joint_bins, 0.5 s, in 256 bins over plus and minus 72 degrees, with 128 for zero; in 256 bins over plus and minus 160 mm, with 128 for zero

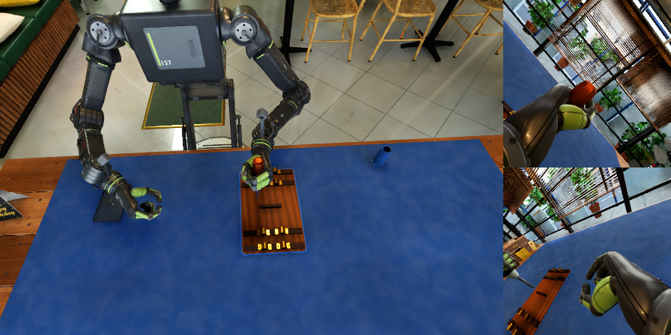R joints 29 31 -32 92 80 -40 33, 537 -49 125, -8 90 -42, 100 8 -1, 2, tips 18 35 107, 18 60 108, 7 44 74, -10 40 66, -21 39 60. L joints 9 39 -20 117 -22 -23 147, 550 193 252, 66 -75 5, -75 -66 -11, 0, tips 35 -64 102, 20 -37 68, 5 -36 68, -9 -32 64, -22 -30 62. Torso joints 390. Base. Camera 860 225 824, -53 0 -85, 4 100 -2

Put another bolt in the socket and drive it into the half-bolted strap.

128 128 128 127 128 128 128 5 128 128 128 128 128 128 128 128 128 128 128 128 128 128 128 92 122 144 146 116 137 125 0 128 128 128 128 128 128 128 128 128 128 128 128 128 128 128 128 128 128 128
